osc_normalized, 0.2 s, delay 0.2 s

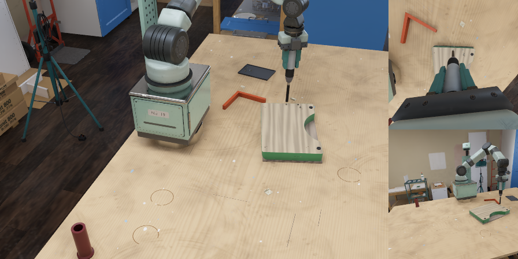R 370 238 982, 0 -1 -100, 90 44 0, 32. Camera 557 -1236 1749, -30 76 -58, 94 34 -5

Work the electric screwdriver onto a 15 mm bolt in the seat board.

[0.025, -0.050, 0.002, -0.013, -0.015, -0.001, 1.00]
